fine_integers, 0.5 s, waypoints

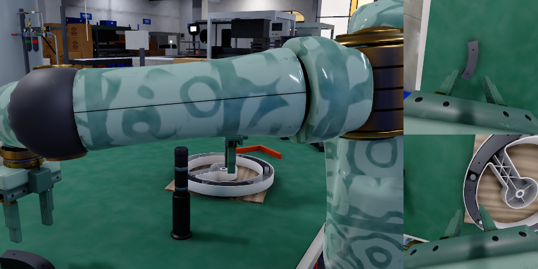R 459 -164 94, -1 0 -100, 60 -80 0, 38. L 599 327 93, 0 0 -100, 13 -99 0, 56. Base. Camera 33 648 417, 52 -82 -25, -84 -54 1
45926,-16368,9398,29767,10005,-188,3770,59906,32681,9280,-31306,-1988,19,5609,0,0,0

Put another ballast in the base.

45935,-16366,9389,29771,10007,-188,3770,61370,32841,3080,-31379,-1989,-20,4344,0,0,0
